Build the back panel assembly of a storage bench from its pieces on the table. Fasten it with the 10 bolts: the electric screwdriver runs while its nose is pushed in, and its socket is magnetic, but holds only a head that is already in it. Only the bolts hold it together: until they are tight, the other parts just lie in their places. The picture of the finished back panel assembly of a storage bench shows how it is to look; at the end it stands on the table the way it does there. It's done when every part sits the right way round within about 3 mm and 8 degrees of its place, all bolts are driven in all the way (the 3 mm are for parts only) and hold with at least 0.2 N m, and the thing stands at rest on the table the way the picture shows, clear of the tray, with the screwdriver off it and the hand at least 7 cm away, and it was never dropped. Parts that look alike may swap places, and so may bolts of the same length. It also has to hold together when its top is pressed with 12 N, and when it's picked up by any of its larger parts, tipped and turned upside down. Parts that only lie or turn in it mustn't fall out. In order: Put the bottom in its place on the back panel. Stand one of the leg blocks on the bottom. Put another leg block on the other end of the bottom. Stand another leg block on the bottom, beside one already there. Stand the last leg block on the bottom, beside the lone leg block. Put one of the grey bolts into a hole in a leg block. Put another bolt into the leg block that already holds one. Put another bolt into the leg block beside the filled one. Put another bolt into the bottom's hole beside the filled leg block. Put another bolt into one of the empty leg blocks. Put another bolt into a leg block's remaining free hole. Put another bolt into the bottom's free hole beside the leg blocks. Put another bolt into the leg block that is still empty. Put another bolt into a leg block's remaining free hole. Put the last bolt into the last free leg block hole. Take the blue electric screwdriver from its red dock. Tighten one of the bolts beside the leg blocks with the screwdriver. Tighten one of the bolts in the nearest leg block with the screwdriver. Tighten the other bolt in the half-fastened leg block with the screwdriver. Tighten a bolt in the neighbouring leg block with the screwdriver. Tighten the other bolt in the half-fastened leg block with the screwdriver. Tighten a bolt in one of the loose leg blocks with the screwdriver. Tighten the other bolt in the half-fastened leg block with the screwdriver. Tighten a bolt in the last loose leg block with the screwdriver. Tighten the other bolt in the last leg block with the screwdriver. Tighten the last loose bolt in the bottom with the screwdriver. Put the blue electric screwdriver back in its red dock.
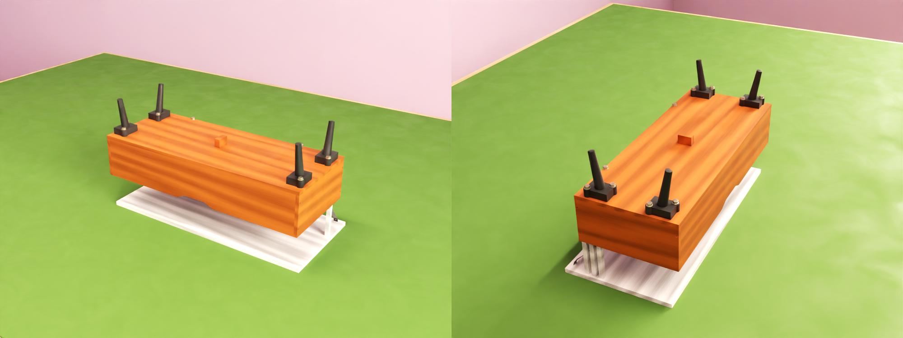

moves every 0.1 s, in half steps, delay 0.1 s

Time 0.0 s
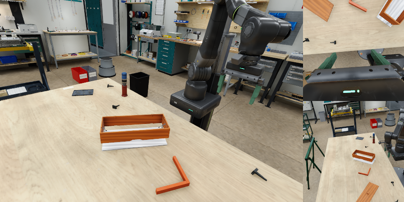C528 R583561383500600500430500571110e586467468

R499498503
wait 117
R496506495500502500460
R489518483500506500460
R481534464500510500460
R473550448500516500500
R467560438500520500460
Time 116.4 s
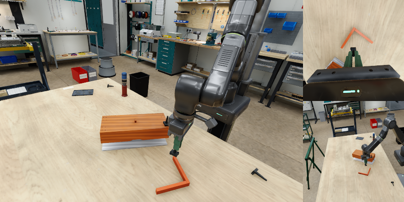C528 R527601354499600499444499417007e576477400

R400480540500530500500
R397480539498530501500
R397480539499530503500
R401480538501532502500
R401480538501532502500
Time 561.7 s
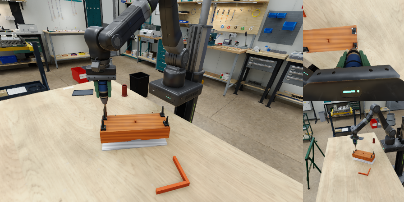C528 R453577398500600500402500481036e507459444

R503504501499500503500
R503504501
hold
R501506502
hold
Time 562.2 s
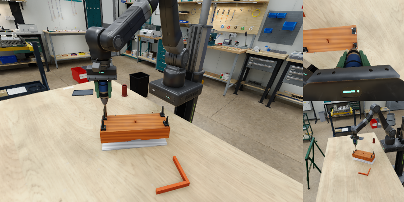C528 R454578398500600500402500480036e507459444

R499504503
hold
R498504501
R500504500
R500504500
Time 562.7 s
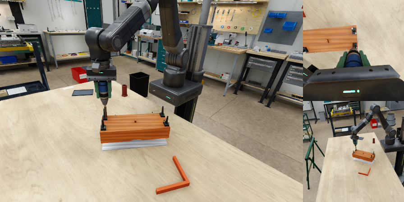C528 R453578398500600499402500481036e507459444

hold
R501506502
hold
hold
hold
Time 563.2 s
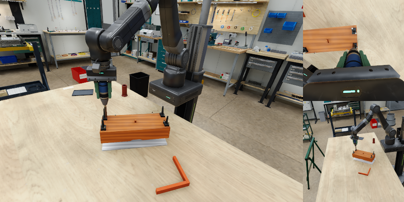C528 R453578398500600499402500480036e507459443

hold
hold
hold
hold
hold
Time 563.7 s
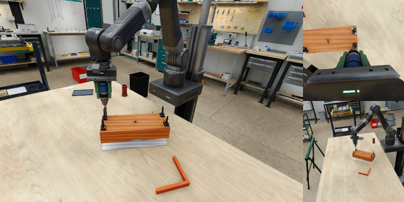C528 R453578398500600499402500480036e507459443

R499506503
hold
hold
hold
R501506502
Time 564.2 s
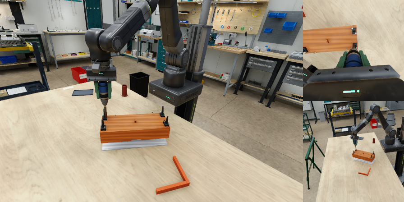C528 R453579398500600499402500480036e506459443

hold
hold
hold
hold
R501506502
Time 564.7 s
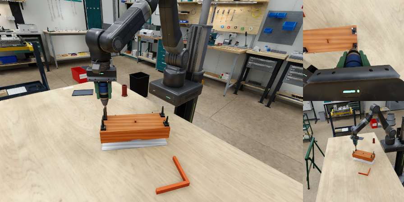C528 R453579398500600499402500480036e506459443

hold
hold
hold
R499506503
hold
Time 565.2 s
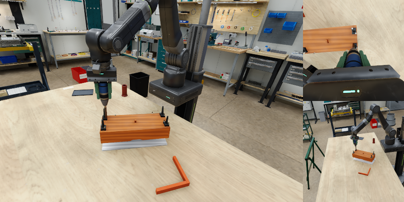C528 R453579398500600499402500480036e506459443

hold
R501506502
hold
hold
R498506501
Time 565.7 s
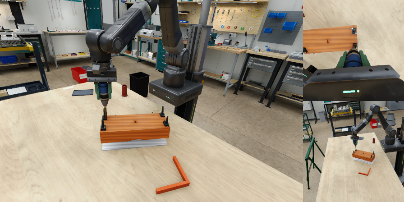C528 R453579398500600499402500480036e506459443

hold
R501506502
R501506502
hold
hold
